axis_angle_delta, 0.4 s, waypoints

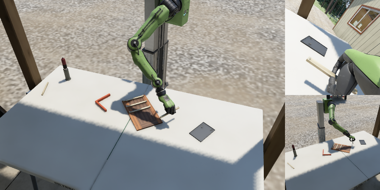R 331 -552 76, 15 -10 -98, 92 -34 17, 1, tips 18 35 106, 19 56 108, 7 45 64, -10 42 58. Base. Camera 807 -1580 1197, -42 63 -65, 83 55 -1

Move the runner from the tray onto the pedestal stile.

position: 0.1 0.0 0.0; rotation: -0.42 -0.89 -0.19 0.1; gripper: 0.0; thumb: 0.1 0.4 -0.1; index: 0.1 -0.4 -0.2; middle: 0.0 0.0 0.0; ring: 0.0 -0.1 0.0
base: -1.3 0.0 -0.3
